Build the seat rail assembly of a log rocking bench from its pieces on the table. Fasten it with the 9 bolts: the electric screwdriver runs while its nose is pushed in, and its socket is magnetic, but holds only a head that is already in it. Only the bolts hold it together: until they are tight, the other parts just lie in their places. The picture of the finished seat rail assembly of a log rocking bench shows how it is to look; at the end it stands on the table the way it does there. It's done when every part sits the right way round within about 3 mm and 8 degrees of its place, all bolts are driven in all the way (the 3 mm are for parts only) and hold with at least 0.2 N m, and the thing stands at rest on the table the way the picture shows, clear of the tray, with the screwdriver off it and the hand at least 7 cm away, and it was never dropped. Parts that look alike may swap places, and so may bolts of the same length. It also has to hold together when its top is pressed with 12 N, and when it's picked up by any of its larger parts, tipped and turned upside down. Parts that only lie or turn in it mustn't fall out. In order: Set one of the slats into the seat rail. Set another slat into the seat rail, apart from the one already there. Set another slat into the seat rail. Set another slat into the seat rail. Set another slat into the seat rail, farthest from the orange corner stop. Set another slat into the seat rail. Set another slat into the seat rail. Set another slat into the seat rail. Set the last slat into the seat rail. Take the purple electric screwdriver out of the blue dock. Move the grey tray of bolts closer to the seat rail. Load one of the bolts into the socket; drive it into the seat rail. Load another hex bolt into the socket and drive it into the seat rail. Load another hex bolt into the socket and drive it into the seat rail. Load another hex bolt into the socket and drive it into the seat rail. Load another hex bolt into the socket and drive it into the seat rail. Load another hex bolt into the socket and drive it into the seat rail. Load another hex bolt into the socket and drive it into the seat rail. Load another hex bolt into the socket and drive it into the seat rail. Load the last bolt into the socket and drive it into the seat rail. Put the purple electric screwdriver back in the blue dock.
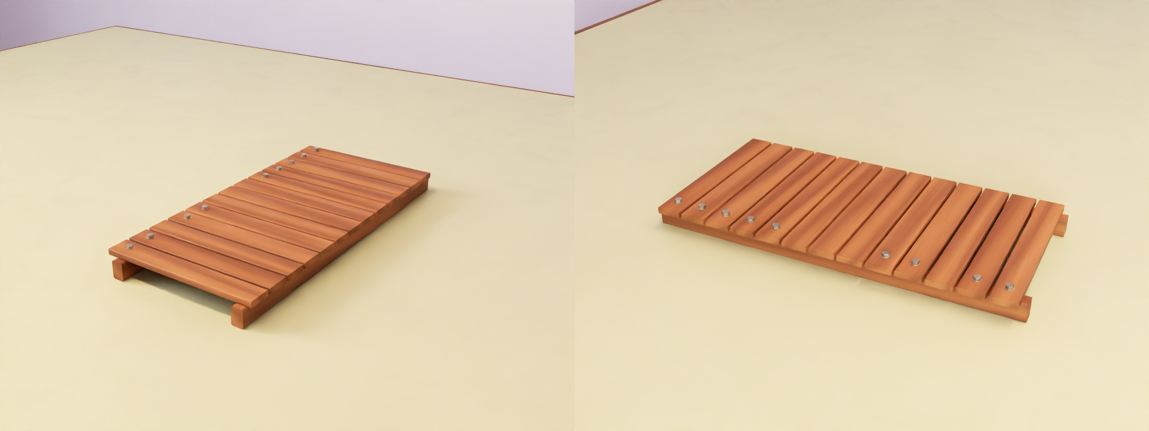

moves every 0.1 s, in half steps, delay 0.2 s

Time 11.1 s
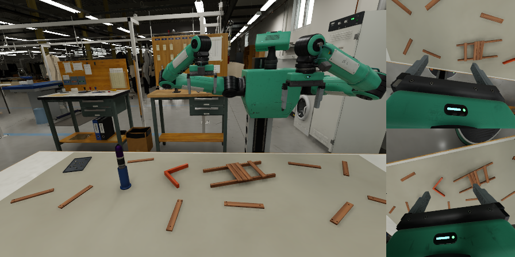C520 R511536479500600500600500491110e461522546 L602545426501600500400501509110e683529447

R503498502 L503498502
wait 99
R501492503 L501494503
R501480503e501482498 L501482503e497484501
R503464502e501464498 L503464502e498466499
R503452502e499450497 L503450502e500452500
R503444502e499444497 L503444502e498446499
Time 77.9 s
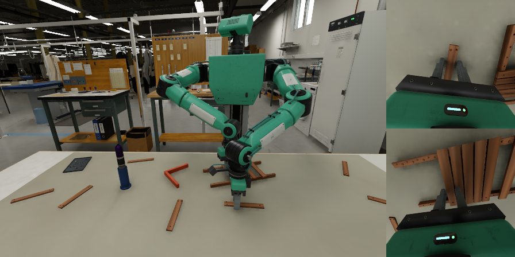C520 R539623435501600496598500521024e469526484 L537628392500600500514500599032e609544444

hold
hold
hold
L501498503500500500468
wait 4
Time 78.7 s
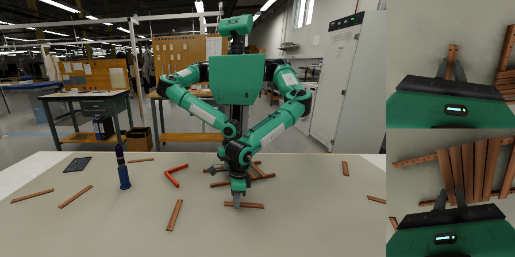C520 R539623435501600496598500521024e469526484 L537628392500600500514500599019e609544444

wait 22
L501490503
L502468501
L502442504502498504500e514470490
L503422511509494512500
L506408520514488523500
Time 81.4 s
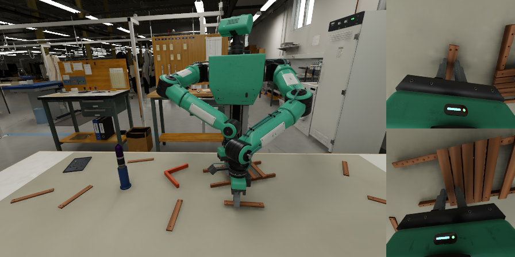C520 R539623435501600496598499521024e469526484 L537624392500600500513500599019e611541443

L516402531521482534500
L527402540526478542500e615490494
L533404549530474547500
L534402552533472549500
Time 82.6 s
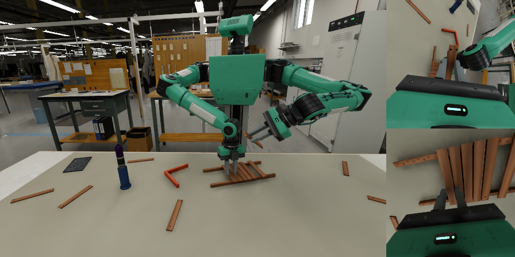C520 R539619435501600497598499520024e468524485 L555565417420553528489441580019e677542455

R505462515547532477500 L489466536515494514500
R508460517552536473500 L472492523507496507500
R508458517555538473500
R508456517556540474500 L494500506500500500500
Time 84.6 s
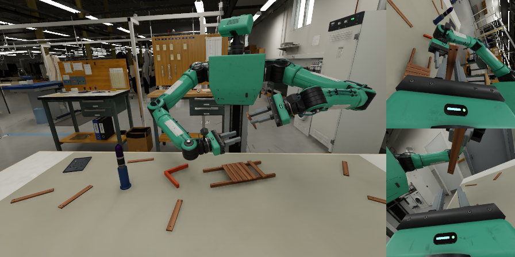C520 R547576440597478513521537410032e447563512 L554555426412538528492429570019e682543459

R508462491548534476500e487538551
R515468491539526479500
R522476490523518486500
R524482491511510493500
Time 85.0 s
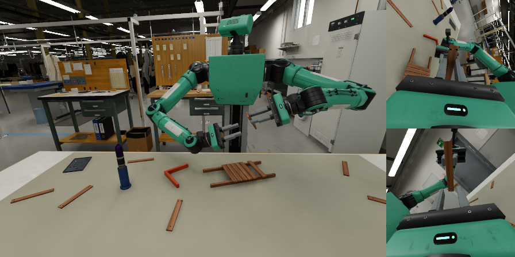C520 R549567438590462477509566426032e443572524 L554554426412538528491429570019e682543459

R515488495
hold
hold
hold
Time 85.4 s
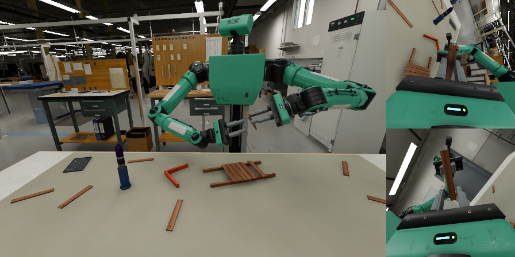C520 R553565436586460469508572431032e445574524 L554555426412538528492429570019e682543459

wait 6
R507494500
R517490496
R525486494
R528486494499498497500
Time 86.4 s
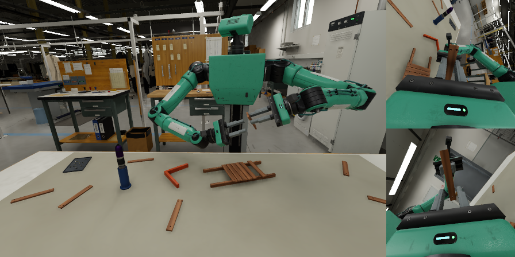C520 R554564436586460469508571430032e446574523 L554555426412538528491429570019e682543459

R525486494
R519488495
R513490498
R507494500
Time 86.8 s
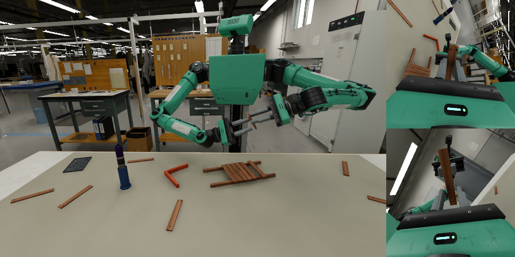C520 R559562434586459470509571430032e450575520 L554555426412538528491429570019e682543459

hold
hold
hold
hold
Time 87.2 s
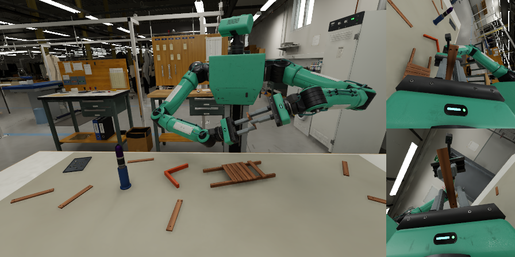C520 R561561434586459469509571430032e451575519 L554555426412538528491429570019e682543459

hold
hold
R501498503500500500468
hold
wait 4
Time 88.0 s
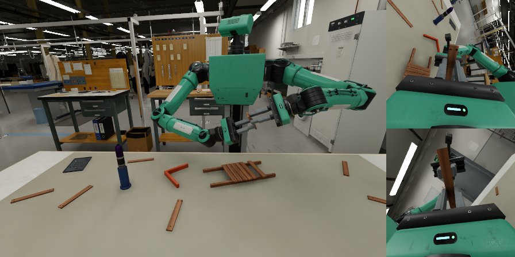C520 R561561433586459469509571431020e451575519 L554555426412538528492429570019e682543459

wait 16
L499498502500500500514
L499498502500500500513
hold
hold
hold
hold
hold
hold
L500498504
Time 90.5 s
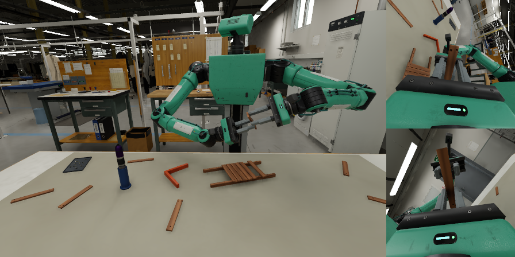C520 R561561434586459469509571430020e451575519 L554555426412538528492429570032e682543459

hold
R498500503497500501500 L504496500
R492508509488498504500e494490494 L522488495
R489518514475494510500 L542482489
R497526517457490516500 L563480485499496494500e535476519
R510534518444486522500 L581486487497494489500
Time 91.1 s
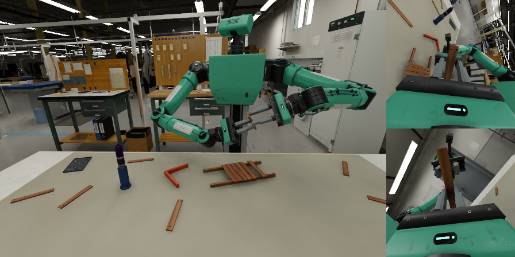C520 R560562434587459473508567426020e450574518 L558553425412538528491429570032e685542461

R517534518438482525500 L594504497496492483500
R517536518435480525500 L598524509497492479514
R516534517435478525500e527468449 L597536518496490476500
R513534517438478525500 L594544523497490475500e560466556
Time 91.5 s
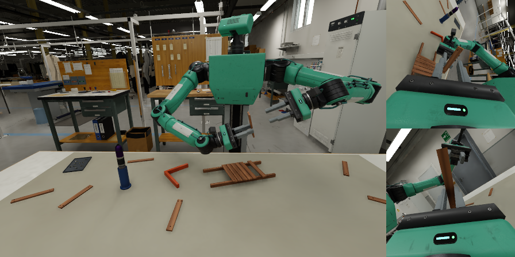C520 R562570438595468498510533406020e455569510 L576553423414547523481431570032e697536469

R511532516438476525500 L593546525495490474500
R512532515436474526500 L594546523496490472500
R510536514436472526500 L597550525497488470500
R510536511438472528500e527450456 L597548525497488467500
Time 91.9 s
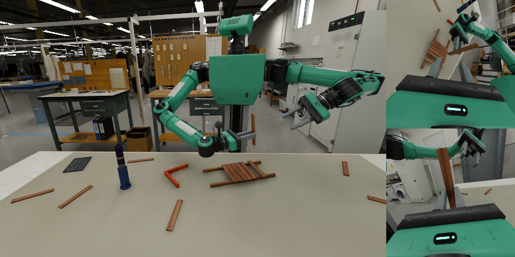C520 R565577441596491525524491403020e460562501 L596562427423562515464439570046e710528482

R510536511440472529500 L595548526497490467500
R506534509440470529500 L595548526498490466500
R505536508442468530500 L595550526498490466500
R503536507442468532500e524440465 L597548525498490466500
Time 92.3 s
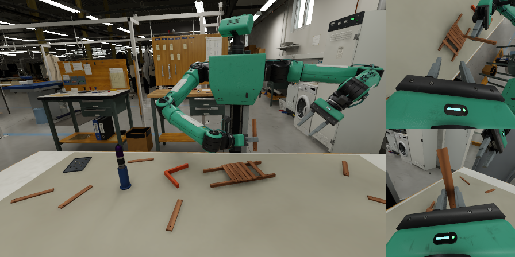C520 R567585443588525541548458423020e465552493 L617573432438578507445450568046e718522495

R504536505443468535500 L597548525498490466500
R502536504445468536500 L596548527499492467500
R502538501446468537500 L596548527498492468500
R501538498447468540500 L596546527498492468500
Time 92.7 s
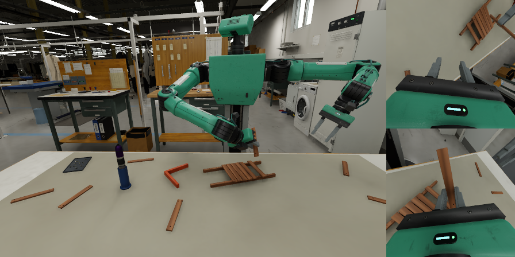C520 R568594443567561541574447459020e469539486 L638584437459591502430467563046e722517505

R501540498448468543500e543430473 L598544528500494469500
R499540497451470545500 L598542528499494471500
R498540496453474546500 L597544525500494474500
R496540495456476544500 L591548524501496475500
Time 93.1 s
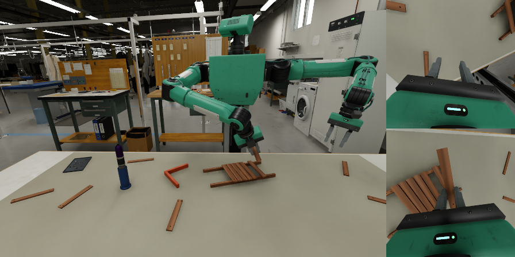C520 R569603442536590524593464497020e478525481 L659594442480598500421484560046e725512514

R493536496465482537500 L579550521499496478500
R493534496475488529500 L562550517499498483500
R496536500486494515500 L532546513500498488500
R498536503 L512540507
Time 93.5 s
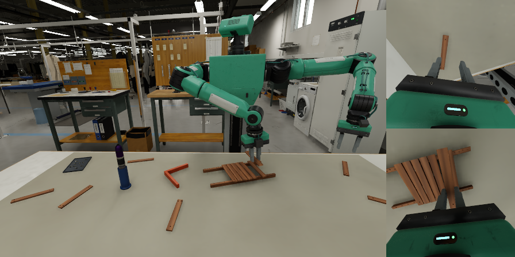C520 R568611441505600500598495518020e490516477 L677605447496600500418497557046e725509517

R498522503 L501522503499500497500
R500504504500500500500
R500498504
hold
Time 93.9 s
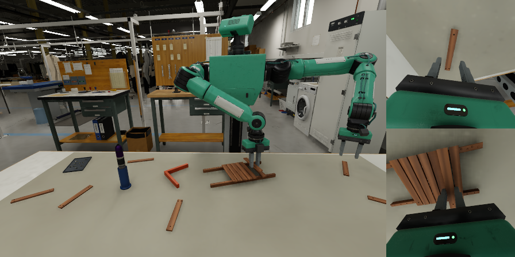C520 R568617441501600496598500520020e492518477 L680612448500600500418500557046e725510515

hold
hold
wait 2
R499498502500500500506
R499504502
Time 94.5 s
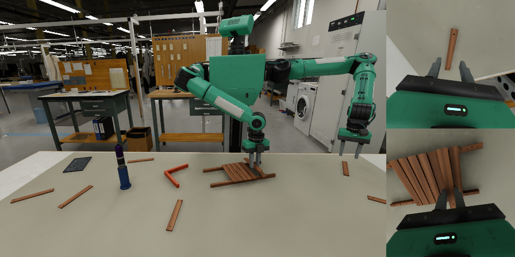C520 R568617441501600496598500520020e492519477 L680612448500600500418500557046e725510515

R499510502
R498514503502500501500
R498516503
R499512502
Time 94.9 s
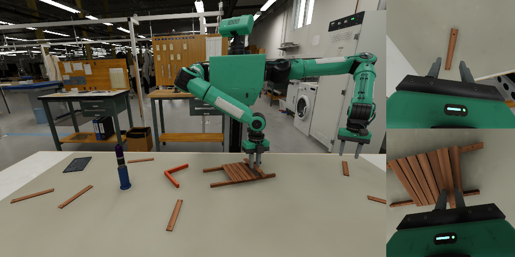C520 R568619441501600497598500520020e493520477 L680612448500600500418500557046e725510515

R499508502
R498506503
R498504503
R499502502
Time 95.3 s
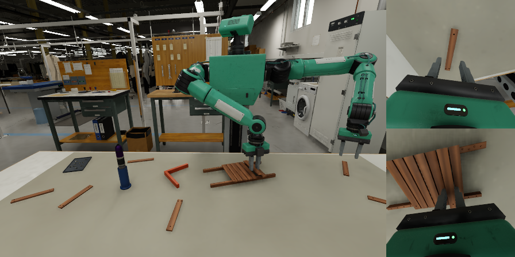C520 R568622441500600497598500520020e493522477 L680612448500600500418500557046e725510515

R499504502
hold
hold
hold
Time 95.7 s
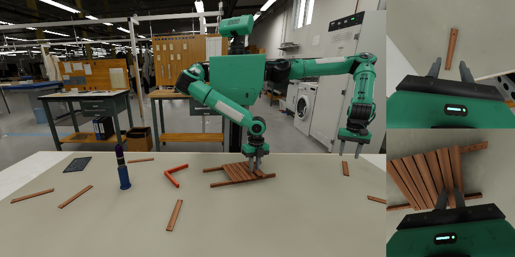C520 R568623441500600497598500520020e493522477 L680612448500600500418500557046e725510515

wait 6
R499498502498500499515
R499498502500500500504
hold
hold
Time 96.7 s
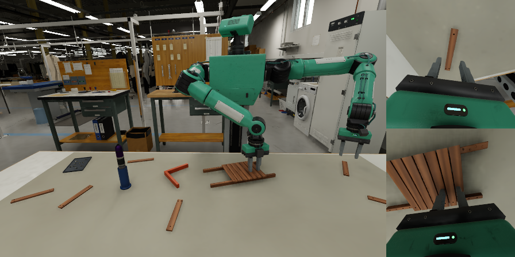C520 R568623441500600497598500520025e493522477 L680612448500600500418500557046e725510515

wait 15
L501504506500500500486
L507516511
L513530517
L515540521
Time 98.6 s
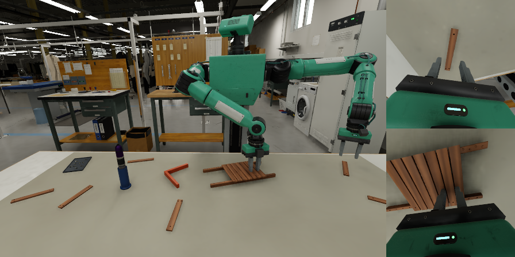C520 R568623441500600498598500520024e493523477 L681613448500600500418500557033e725510515

L512546522
L507546516
L502538508
L500528504
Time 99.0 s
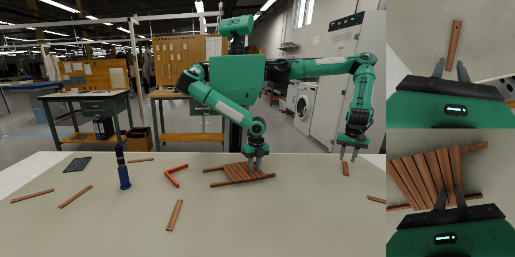C520 R568623441500600498598500520024e493523477 L684622452500600500418500557032e725511514

L501516503
hold
L499500502
hold
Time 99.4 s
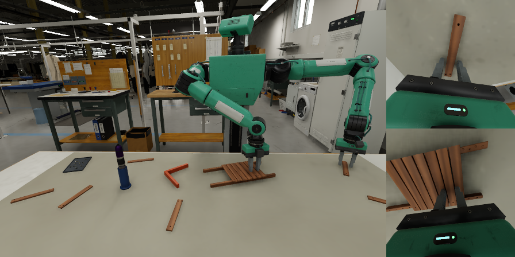C520 R568623441500600498598500520024e493523477 L684628453500600500418500557032e724513512

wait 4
L499496502500500500468
hold
hold
hold
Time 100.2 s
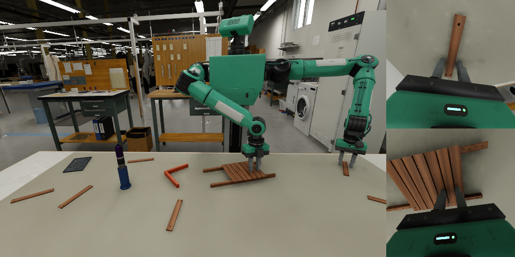C520 R568623441500600498598500520024e493523477 L684628453500600500418500557020e724513512

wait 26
R499494502 L499494502
R498478503e500484500 L499474502
R499464506504502498500 L496450502500496500500e505486519
R499460509516508493500 L487430502501486506500
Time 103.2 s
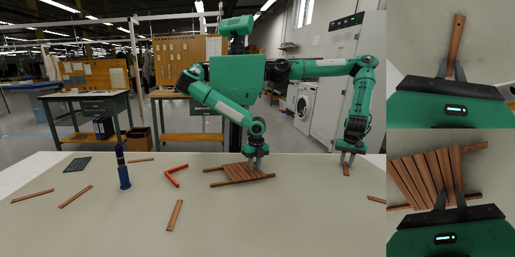C520 R568622441500600498598500520024e493521477 L684627453500600500418500557019e724512512

R499464513532516490508 L472420499502474513500
R495460516547524485500 L445420494503462518500
R492464521555526483500 L417432493504454524500
R492466524558528479500e486546508 L404444492507448526500
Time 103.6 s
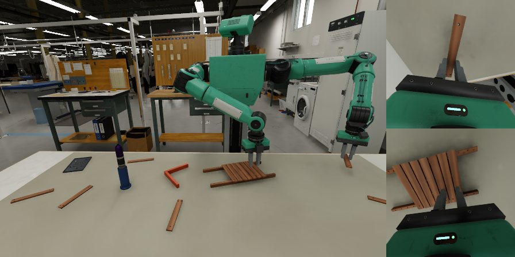C520 R568614443506599513599492512032e489523478 L680613452494600500411495545019e726508519

R492466524559530478500 L398450491511446528500
R491466522559532478500 L395456491515444528500
R491468522557532477500 L395458491519442530500
R490468520556532474500 L395456491525440532500
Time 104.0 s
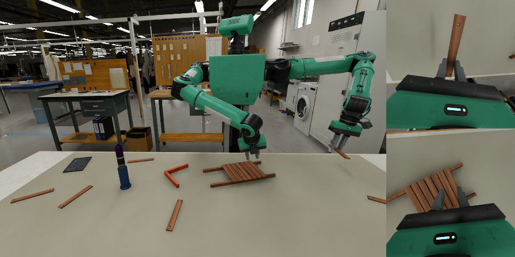C520 R566607447527583549596478484032e485533480 L660601450476597501403476508019e725510516

R491468518556534474500 L395456491530440531500
R491468515554536474500e473556525 L397456492535444531500
R492468514552536473500 L395456494538446530500
R488468511552538473500 L395454494543446529500
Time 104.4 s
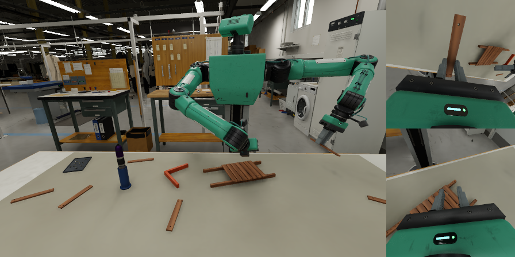C520 R564601450551555566586474455032e480543483 L640594448457590503415460466019e724513511

R489470510552540473500 L397454492547450527500
R488468509550540472500 L397454492551454524500
R487468506550542472500e446558556 L397454492553456524500e471534440
R485470505549544474500 L395454494556460523500
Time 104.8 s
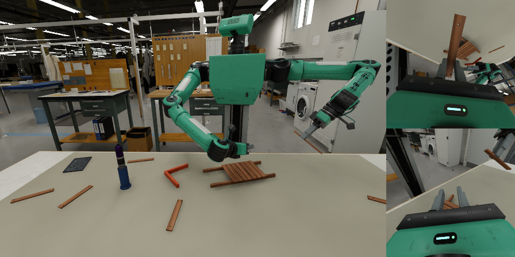C520 R562594452579513560561484423032e468558494 L616583446435575510448465422019e719522499

R486470503549544474500 L397452492557464521500
R485470502547544473500 L397454495558470517500
R481470500546546475500e447548582 L399456496554474515500e452530433
R478470501547548477500 L399456496552478511500
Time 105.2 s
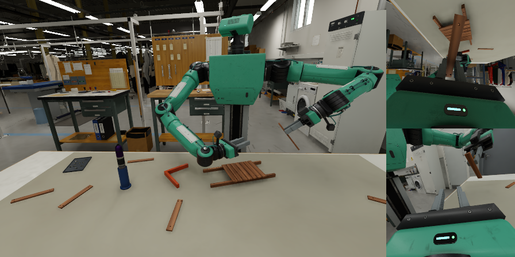C520 R559587452593479531533506406032e456570510 L594574443421558517477497403019e712529485

R478468501544548478500 L399458496550482510500
R487470499538542481500 L404466499544488509500
R498472496532534487500 L414476503536490506500
R511476493520522491500 L433492505521494504500
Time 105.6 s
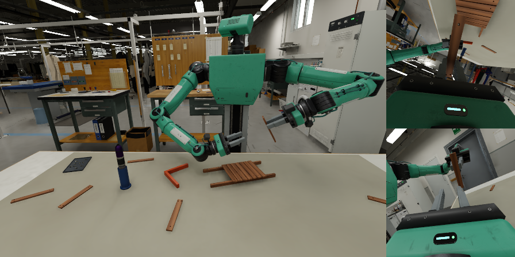C520 R555581451591461489503535406032e446579528 L573565442413544525490533406019e700535472

R520482494510512495500 L453504511511498502500
R517490496 L476506509
R506496501
hold
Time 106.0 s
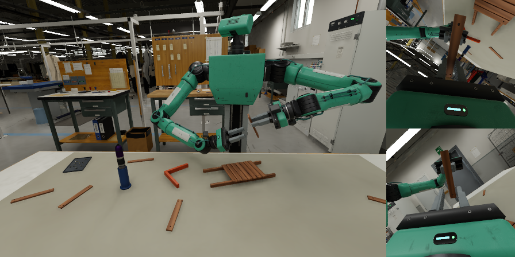C520 R557577450586459471493546412032e447583533 L560564443412538528492546412019e694538466

hold
hold
hold
hold
